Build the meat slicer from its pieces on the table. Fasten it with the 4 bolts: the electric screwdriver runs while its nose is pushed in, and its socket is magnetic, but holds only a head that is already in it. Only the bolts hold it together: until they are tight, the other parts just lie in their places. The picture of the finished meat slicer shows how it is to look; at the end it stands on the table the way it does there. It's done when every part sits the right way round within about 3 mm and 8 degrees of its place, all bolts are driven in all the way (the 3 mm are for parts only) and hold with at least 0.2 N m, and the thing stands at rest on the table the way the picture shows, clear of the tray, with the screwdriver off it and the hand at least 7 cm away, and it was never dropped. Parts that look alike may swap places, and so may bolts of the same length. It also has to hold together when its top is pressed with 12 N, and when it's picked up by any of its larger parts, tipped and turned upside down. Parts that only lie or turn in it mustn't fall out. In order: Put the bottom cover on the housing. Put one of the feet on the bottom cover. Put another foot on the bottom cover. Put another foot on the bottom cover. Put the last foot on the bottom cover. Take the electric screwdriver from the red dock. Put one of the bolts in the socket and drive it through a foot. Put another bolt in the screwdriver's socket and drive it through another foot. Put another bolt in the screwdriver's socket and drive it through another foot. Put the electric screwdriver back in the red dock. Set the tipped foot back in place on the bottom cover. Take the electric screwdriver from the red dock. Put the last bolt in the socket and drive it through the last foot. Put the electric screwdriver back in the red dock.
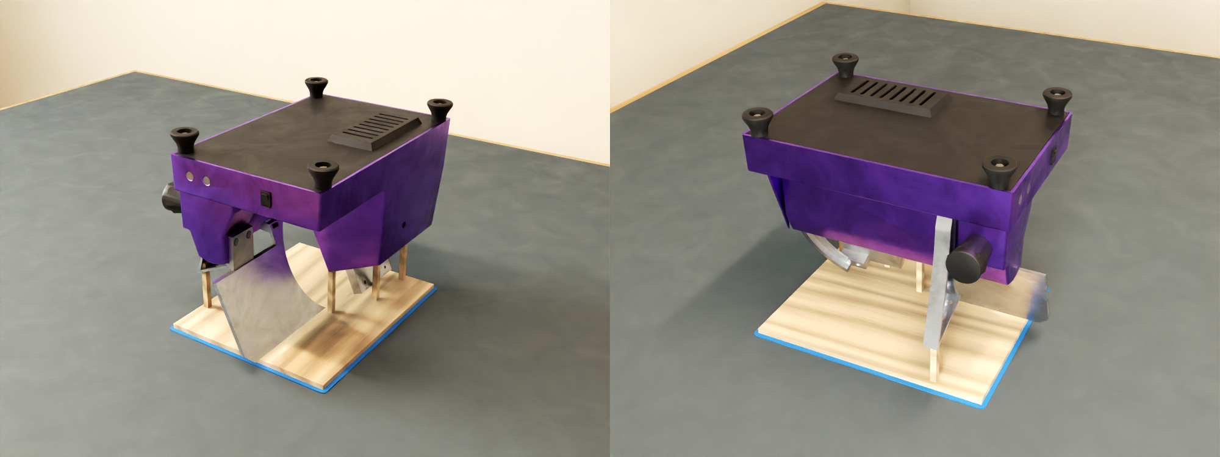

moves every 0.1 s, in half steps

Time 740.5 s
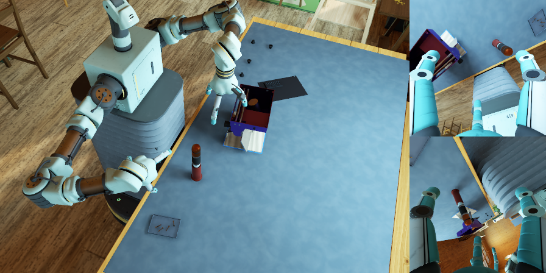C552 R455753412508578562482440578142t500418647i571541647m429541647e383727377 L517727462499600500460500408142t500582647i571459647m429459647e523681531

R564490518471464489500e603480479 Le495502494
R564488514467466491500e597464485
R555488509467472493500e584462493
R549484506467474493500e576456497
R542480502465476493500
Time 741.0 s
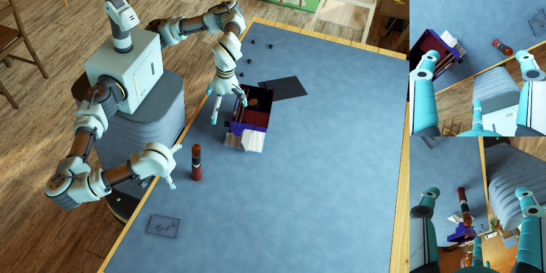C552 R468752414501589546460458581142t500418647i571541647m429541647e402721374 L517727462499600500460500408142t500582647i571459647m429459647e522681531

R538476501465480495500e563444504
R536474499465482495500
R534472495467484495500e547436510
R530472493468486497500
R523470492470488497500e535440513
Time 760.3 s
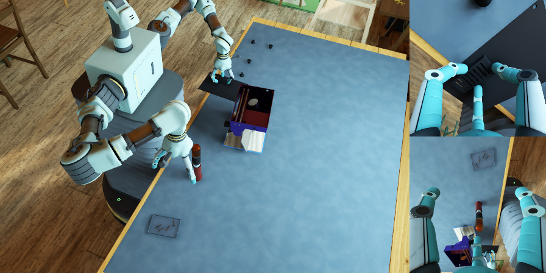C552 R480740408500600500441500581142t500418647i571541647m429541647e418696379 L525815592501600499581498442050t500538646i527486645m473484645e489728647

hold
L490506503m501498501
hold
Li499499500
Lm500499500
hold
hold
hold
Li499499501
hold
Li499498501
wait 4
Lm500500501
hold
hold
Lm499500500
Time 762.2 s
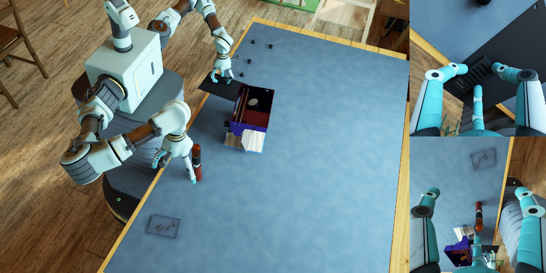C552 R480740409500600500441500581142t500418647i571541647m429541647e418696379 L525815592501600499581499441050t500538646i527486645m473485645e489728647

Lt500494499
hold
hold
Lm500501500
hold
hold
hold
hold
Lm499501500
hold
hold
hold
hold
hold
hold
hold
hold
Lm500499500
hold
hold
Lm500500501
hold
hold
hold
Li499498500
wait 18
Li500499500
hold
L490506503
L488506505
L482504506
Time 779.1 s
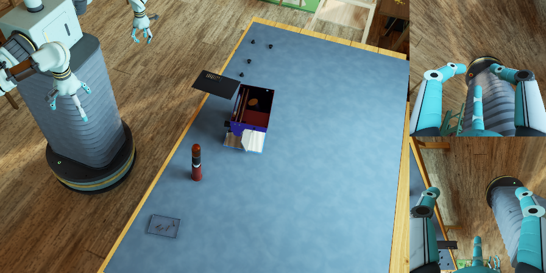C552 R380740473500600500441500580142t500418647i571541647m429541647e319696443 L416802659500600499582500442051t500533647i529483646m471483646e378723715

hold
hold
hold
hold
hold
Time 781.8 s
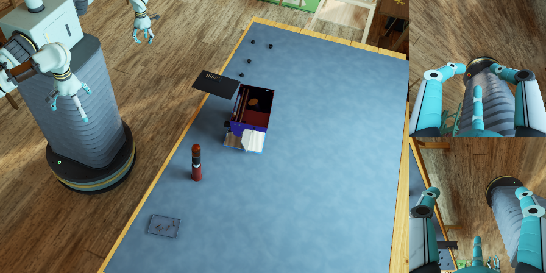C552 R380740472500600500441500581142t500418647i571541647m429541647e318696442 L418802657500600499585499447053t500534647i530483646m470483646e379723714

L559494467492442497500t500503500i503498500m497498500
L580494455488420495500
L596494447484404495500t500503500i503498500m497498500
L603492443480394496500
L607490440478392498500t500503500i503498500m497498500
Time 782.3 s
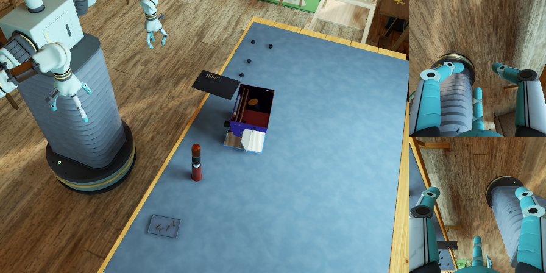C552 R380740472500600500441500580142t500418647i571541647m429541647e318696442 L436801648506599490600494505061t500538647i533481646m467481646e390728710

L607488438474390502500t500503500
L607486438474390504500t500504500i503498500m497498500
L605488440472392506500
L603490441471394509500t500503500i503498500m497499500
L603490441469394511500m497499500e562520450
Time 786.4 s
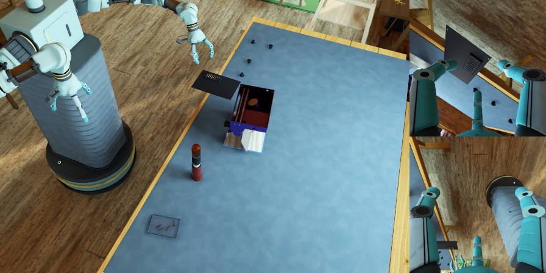C552 R380740472500600500441500581142t500418647i571541647m429541647e318696442 L498797612527588462448547572083t500550646i543476646m457475646e425744677

L498516502487500491500
L500538502472500482500
L500558500459500471500i499500500m501500500e453558538
L504570496446500463500t500499500
L509568491440500457500t500497500i498501500m502501500
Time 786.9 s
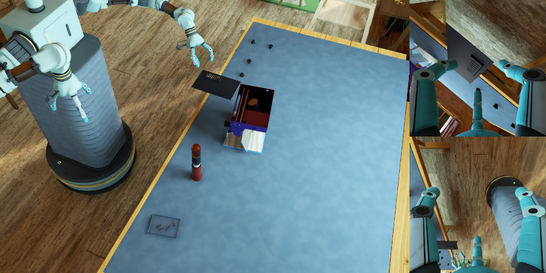C552 R380740472500600500441500580142t500418647i571541647m429541647e318696442 L499805611538575445456566561082t500550646i543475646m458475646e418752682

L515558485438498455500i496502500m504502500
L520546478440496455500t500496500i495503500m505503500
L524536476444496457500t500496500i495503500m505503500
L526530474446496459500t500496500i496503500m504503500
L526526472448496462500t500496500i496503500m504503500
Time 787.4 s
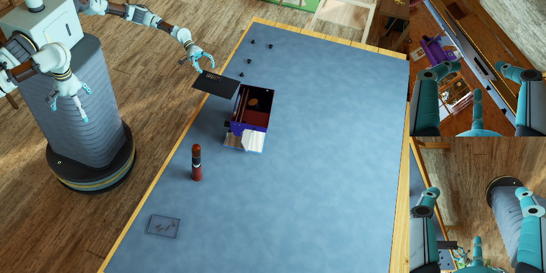C552 R380740472500600500441500581142t500418647i571541647m429541647e318696442 L504813606554533423480594527070t500544647i537479646m463479646e407778676

L525522468453496466500t500496500i496502500m504503500
L521516468461496471500t500496499i496502499m504502499
L516510473472498478500t500496499i496502499m504502499
L508504481483498485500t500496500i496502500m504502500
L503500490491500491500t500497500
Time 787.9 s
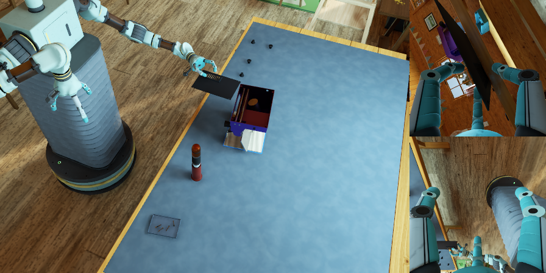C552 R380740472500600500441500580142t500418647i571541647m429541647e318696442 L508816600559503419497600502058t500538646i532482646m468482646e408791655

Lt500497500i497502500m503501500
Lt500497500i497502500m503502500
Lt500497500
Lt500497500i497502500m503502500
Lt500500501i502499501m498499501
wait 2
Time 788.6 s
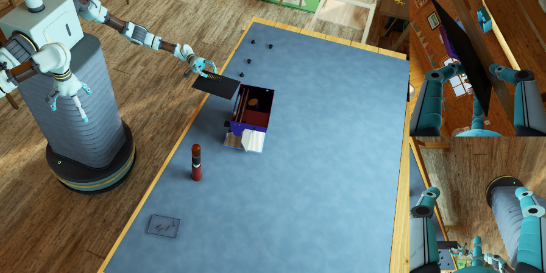C552 R380740472500600500441500581142t500418647i571541647m429541647e318696442 L509816599559500419500600500051t500534647i529483647m471483647e408791653

Lt500497500i498501500m503501500
Lt500494500i495503500m505503500
hold
Lt500495500i495502500m505503500
Lt500495500i495503500m505503500
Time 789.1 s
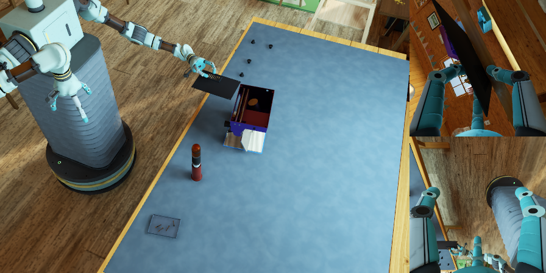C552 R380740472500600500441500581142t500418647i571541647m429541647e318696442 L509816599559500419500600500038t500527647i524486647m477487647e408791653

Lt500495500i495503500m505503500
Lt500495500i495503500m505503500
Lt500495500i495503500m505503500
Lt500495500i495503500m505503500
Lt500495500i495503500m505503500
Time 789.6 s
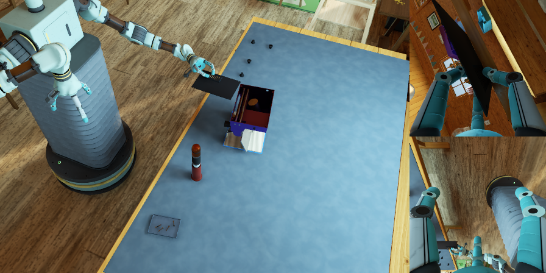C552 R380740472500600500441500581142t500418647i571541647m429541647e318696442 L509816599559500419500600500023t500519647i517490647m483490647e408791653

Lt500495500i495503500m505503500
Lt500495500i495503500m505503500
Lt500495500i495503500m505503500
Lt500495500i495503500m505503500
Lt500495500i495503500m506503500
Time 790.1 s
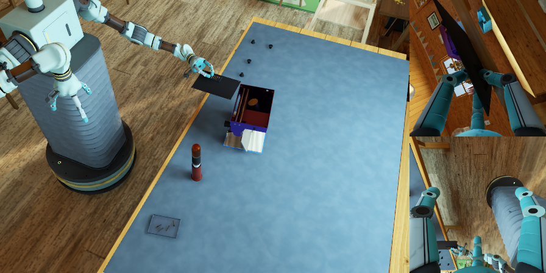C552 R380740472500600500441500581142t500418647i571541647m429541647e318696442 L509816599559500419500600500006t500512647i510494647m491495647e408791653

Lt500495499i495503499m506503499
Lt500497498i496503497m505503497
Lt500487492i484510488m516510488
Lt500478486i474516478m526516478
Lt500475483i470517473m529518472
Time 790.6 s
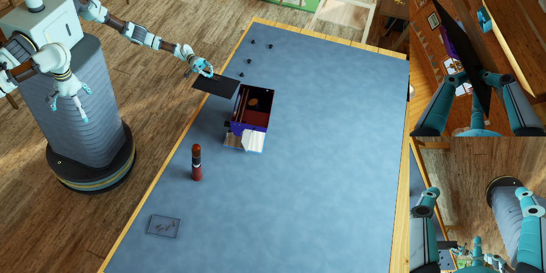C552 R380740472500600500441500581142t500418647i571541647m429541647e318696442 L509817599559500419500600500000t500508646i506497646m495496646e408791653

Lm529517473
hold
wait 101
L498494500
L496490500
L496484500
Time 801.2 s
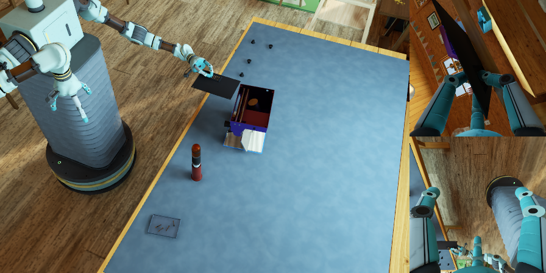C552 R380740472500600500441500581142t500418647i571541647m429541647e318696442 L509816599559500419500600500000t500508645i505497645m496497646e408791653

L496478500
L498472500
L498468500
L498470500
L498476500
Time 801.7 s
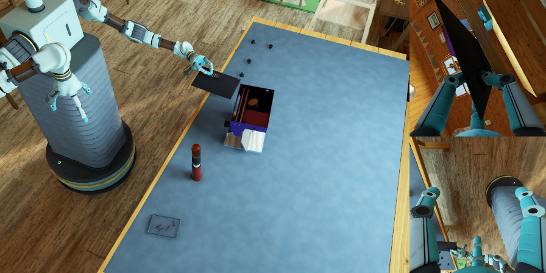C552 R380740472500600500441500581142t500418647i571541647m429541647e318696442 L509812599559500419500600500000t500508645i506497645m496496646e407791657

L498484502
hold
hold
hold
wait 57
L496494500
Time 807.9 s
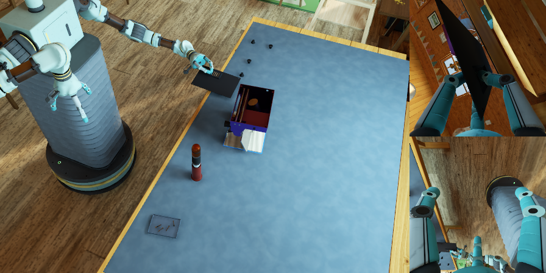C552 R380740472500600500441500581142t500418647i571541647m429541647e318696442 L509810600559500419500600500000t500508645i506497645m496496646e407790658

L496486500
L492472501
L488454501502502502500
L480436498506506501500
L467424489514512505500
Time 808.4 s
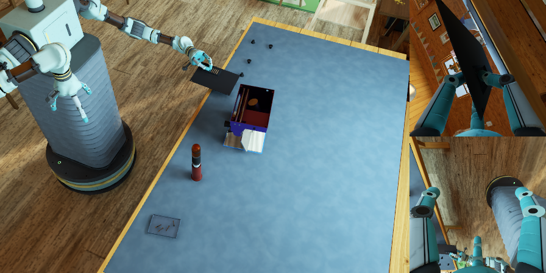C552 R380740472500600500441500581142t500418647i571541647m429541647e318696442 L507803599557502418499600502000t500508645i506497645m496496646e406789663

L454422476523522506500
L440428461529532509500e526422572
L433438450533540509500
L427446442533546511500
L426448440531550509500t500477485
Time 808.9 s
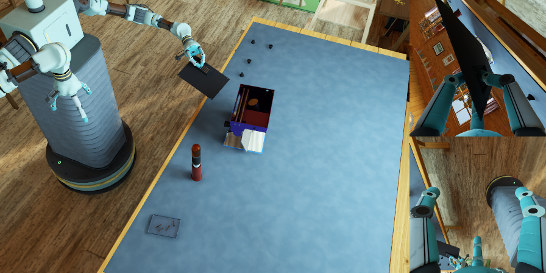C552 R380740472500600500441500581142t500418647i571541647m429541647e318696442 L494791590535523409496597523000t500507645i506497645m496496646e410774676

L426448440527552510500
L429448442521554510500
L431448442517556509500
L430446440511556509500
L430446438505558510500
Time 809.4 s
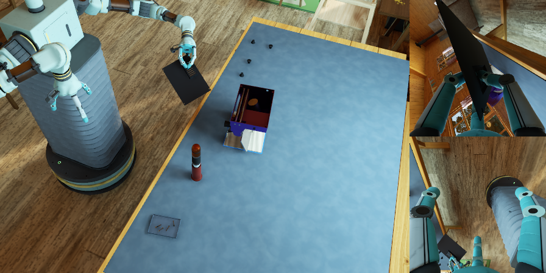C552 R380740472500600500441500581142t500418647i571541647m429541647e318696442 L479781577498536407502593536000t500507645i506497645m496496646e420762673

L428446438499558510500
L428448436493558511500
L428450434489556511500
L426452434483554512500
L424452432477554512500
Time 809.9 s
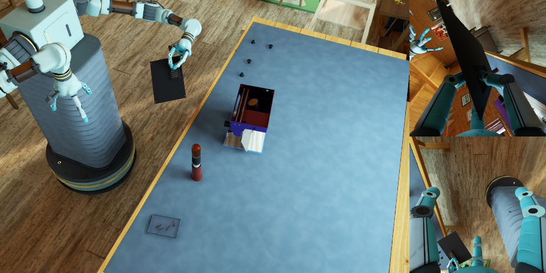C552 R380740472500600500441500581142t500418647i571541647m429541647e318696442 L465772566463530412507595530000t500507645i506497645m496496646e429758658

L424452434471552515500
L426452436469548515500
L433456442467540517500
L441462449469534515500
L454470462475524512500
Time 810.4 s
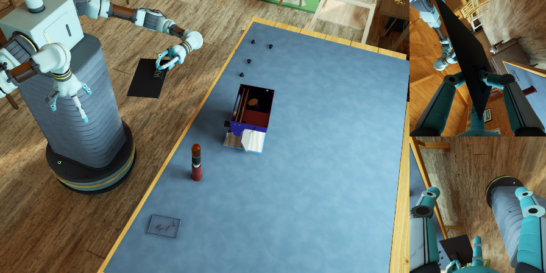C552 R380740472500600500441500581142t500418647i571541647m429541647e318696442 L449762552433506426503600505000t500507645i506497645m496496646e433759641

L470478475483516510500
L481486488
hold
hold
hold
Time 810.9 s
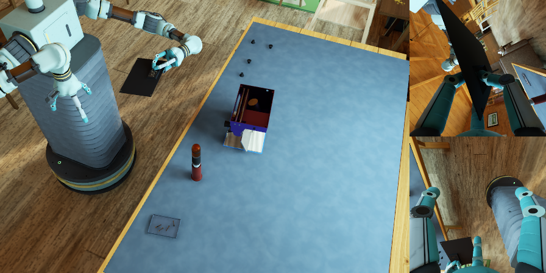C552 R380740472500600500441500581142t500418647i571541647m429541647e318696442 L446760550429500430500600500000t500507645i506497645m496496646e433761636

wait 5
L498496502
L498492502
L498486500
L498478500
L498474500
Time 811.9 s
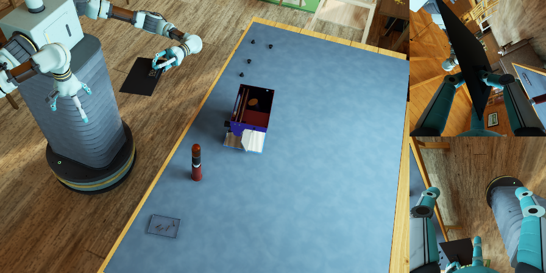C552 R380740472500600500441500581142t500418647i571541647m429541647e318696442 L447759549429500430500600500000t500507645i506497645m496496646e434760636

L496474502
L496478502
hold
hold
hold
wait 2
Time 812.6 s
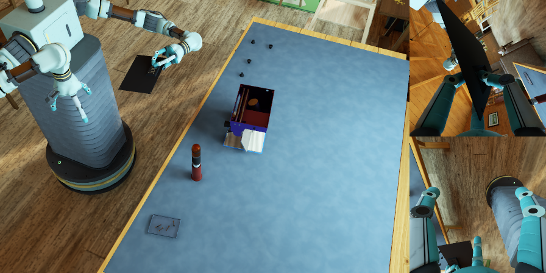C552 R380740472500600500441500581142t500418647i571541647m429541647e318696442 L446756550429500429500600500000t500507645i506497645m496496646e434759637

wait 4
B502500500
B506501500
B511503500
B517505500
B523507500
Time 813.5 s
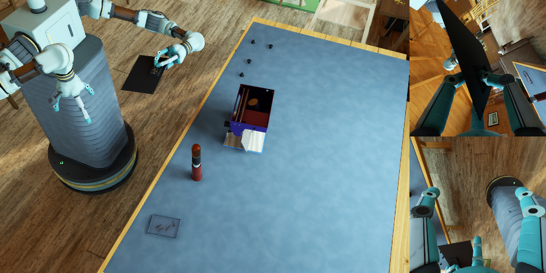C552 R383740471500600500441500581142t500418647i571541647m429541647e323696442 L449755549429500429500600500000t500507645i506497645m496496646e439759636

B528508500
B533509499
B537510499
B541511500
B545512500
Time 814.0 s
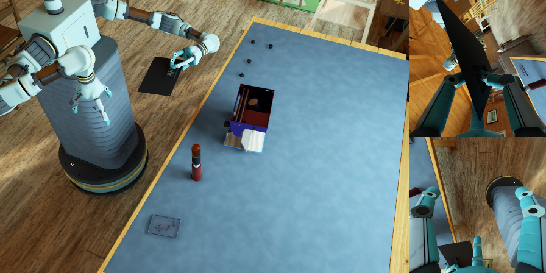C552 R401740469500600500441500581142t500418647i571541647m429541647e341696439 L467756546429500430500600500000t500507645i506497645m496496646e458759633

B549513499
B552514499
B554515500
B555515500
B556515500
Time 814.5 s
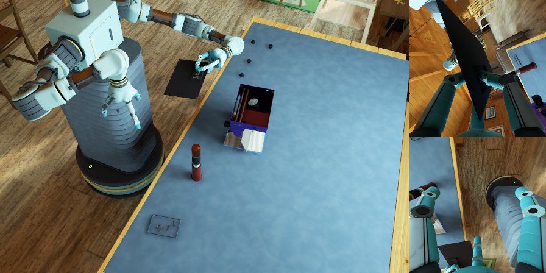C552 R432740465500600500441500581142t500418647i571541647m429541647e370696435 L498756542429500430500600500000t500507645i506497645m496496646e486759629

B557515499
B557515499
B556515500
B555515500
B553515499
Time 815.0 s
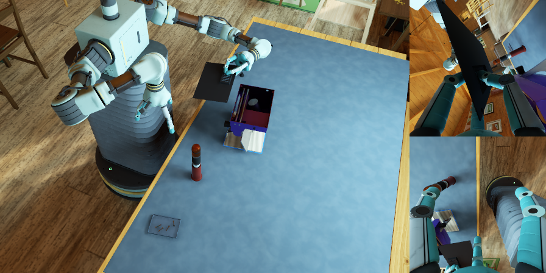C552 R463740460500600500441500581142t500418647i571541647m429541647e400696431 L529756537429500430500600500000t500507645i506497645m496496646e517759624

B550514499
B547513500
B544512500
B540511500
B536509499
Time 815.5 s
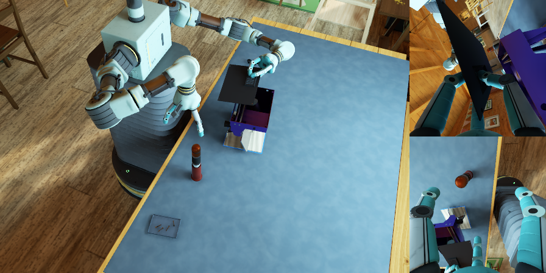C552 R488740456500600500441500581142t500418647i571541647m429541647e425696427 L555756534429500430500600500000t500507645i506497645m496496646e543759621

B531508499
B526507500
B521506500
B515504500
B509502500
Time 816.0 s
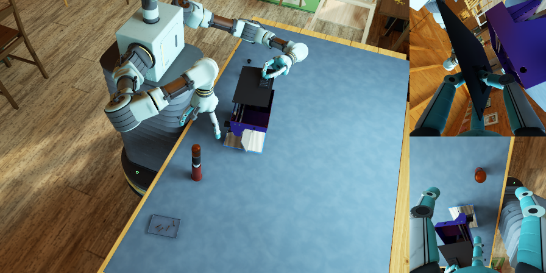C552 R501740454500600500441500581142t500418647i571541647m429541647e438696425 L568756531428500430500600500000t500507645i506497645m496496646e556759619

hold
hold
hold
hold
hold
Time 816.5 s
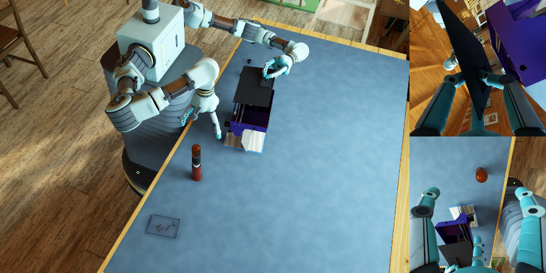C552 R501740454500600500441500581142t500418647i571541647m429541647e439696425 L569755531429500430500600500000t500507645i506497645m496496646e557759618

hold
hold
hold
hold
hold
